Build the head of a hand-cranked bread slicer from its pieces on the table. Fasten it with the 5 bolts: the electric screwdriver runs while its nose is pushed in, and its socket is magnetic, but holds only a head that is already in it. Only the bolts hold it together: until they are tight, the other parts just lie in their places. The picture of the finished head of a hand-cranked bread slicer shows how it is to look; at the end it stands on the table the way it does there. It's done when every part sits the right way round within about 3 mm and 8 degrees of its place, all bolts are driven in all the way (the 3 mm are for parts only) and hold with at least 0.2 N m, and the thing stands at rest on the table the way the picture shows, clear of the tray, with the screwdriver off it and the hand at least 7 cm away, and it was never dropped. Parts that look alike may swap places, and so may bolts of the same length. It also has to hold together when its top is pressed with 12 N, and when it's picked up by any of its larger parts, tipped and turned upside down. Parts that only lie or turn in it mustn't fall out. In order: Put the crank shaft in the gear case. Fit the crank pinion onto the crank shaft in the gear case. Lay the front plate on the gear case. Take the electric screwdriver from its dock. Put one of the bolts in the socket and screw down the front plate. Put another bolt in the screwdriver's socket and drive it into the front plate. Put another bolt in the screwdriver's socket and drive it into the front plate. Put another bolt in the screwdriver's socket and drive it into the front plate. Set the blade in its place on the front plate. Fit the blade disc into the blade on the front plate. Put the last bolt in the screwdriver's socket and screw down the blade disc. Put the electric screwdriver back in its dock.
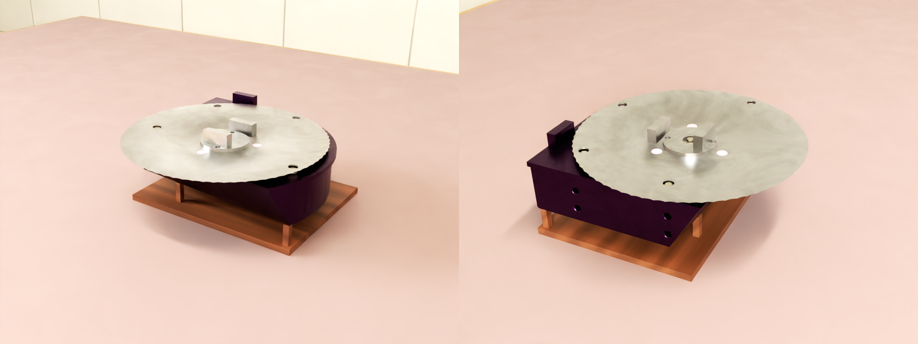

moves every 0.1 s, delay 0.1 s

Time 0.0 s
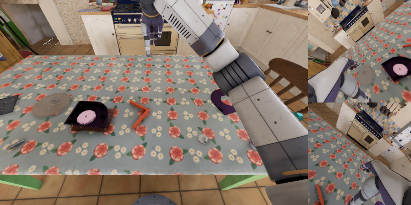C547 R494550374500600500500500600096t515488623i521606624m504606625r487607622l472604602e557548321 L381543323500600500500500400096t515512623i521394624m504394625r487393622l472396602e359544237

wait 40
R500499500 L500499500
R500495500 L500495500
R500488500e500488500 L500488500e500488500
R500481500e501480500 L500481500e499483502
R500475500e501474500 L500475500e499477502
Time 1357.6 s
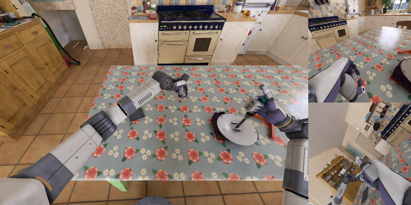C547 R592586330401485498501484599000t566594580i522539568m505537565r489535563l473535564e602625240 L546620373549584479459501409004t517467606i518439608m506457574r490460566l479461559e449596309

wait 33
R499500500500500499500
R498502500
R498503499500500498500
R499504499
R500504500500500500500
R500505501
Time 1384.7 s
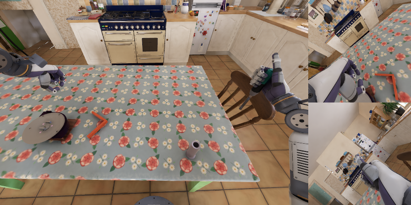C547 R590561350421486559561485578000t567594580i522538567m505536564r489533561l473533563e606623238 L402581345499600500501500400004t517467606i518439608m506457574r490460566l479461559e362564255

hold
hold
hold
hold
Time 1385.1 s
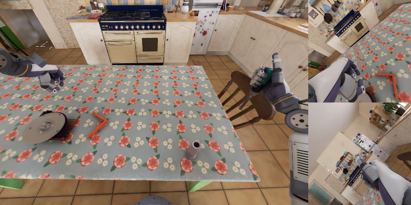C547 R590560350421487559561484578000t567594580i522538567m505536564r489533561l473533563e607623238 L402581345500600500501500400004t517467606i518439608m506457574r490460566l479461559e363564255

hold
R499499500
L498501500
hold
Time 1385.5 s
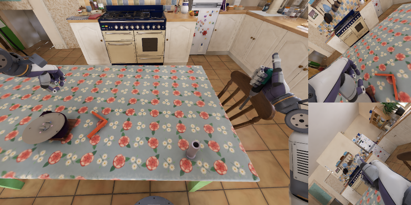C547 R590561350421486559561485578000t567594580i522538567m505536564r489533561l473533563e606623238 L402581345499600500501500400004t517467606i518439608m506457574r490460566l479461559e362564255

hold
hold
hold
hold
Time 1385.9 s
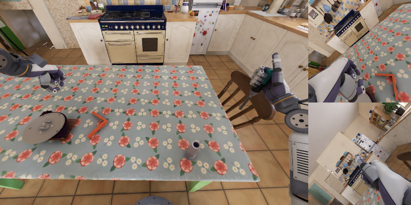C547 R590561351421486559561485578000t567594580i522538567m505536564r489533561l473533563e606623238 L402581345500600500501500400004t517467606i518439608m506457574r490460566l479461559e362564255

hold
hold
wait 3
B500502500
B500504500
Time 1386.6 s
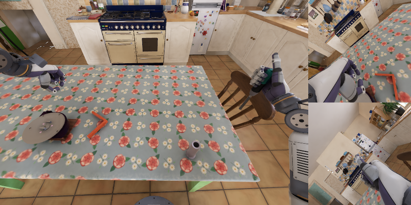C547 R590561351421486559561485578000t567594580i522538567m505536564r489533561l473533563e606623238 L402581345500600500501500400004t517467606i518439608m506457574r490460566l479461559e362564255

R499499499 L499500499 B500507500
B500508500
R499499500 L499500500 B500509500
B500510500
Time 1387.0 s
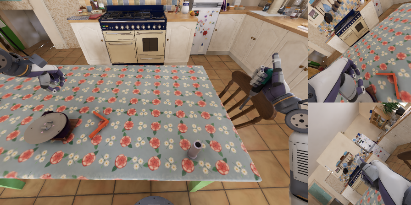C547 R590561350421486559561485578000t567594580i522538567m505536564r489533561l473533563e606623238 L402581345499600500501500400004t517467606i518439608m506457574r490460566l479461559e362564255

R500500500 L501500500 B500511500
B500512500
L499500499 B500514500
B500515499
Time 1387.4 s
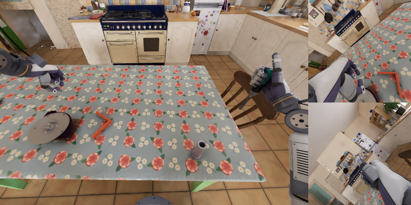C547 R590561350421486559561485578000t567594580i522538567m505536564r489533561l473533563e606623238 L402581345499600500501500400004t517467606i518439608m506457574r490460566l479461559e362564255

L499500500 B501516499
B501517500
B500518501
R500499499 B500519501
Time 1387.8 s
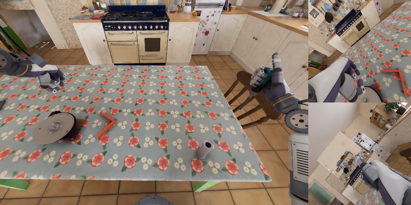C547 R590561350421486559561485578000t567594580i522538567m505536564r489533561l473533563e606623238 L402581345499600500501500400004t517467606i518439608m506457574r490460566l479461559e362564255

B500498500
hold
hold
hold
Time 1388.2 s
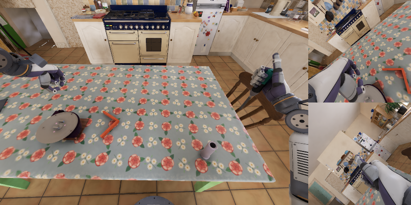C547 R590560350421487560561484578000t567594580i522538567m505536564r489533561l473533563e608623238 L403582345500600500500500400004t517467606i518439608m506457574r490460566l479461559e364564255

hold
hold
hold
hold
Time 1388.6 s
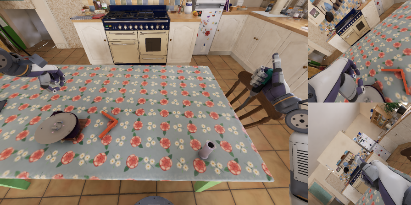C547 R590560350421487559561484578000t567594580i522538567m505536564r489533561l473533563e608623238 L402581345500600500501500400004t517467606i518439608m506457574r490460566l479461559e363564255

hold
hold
hold
hold
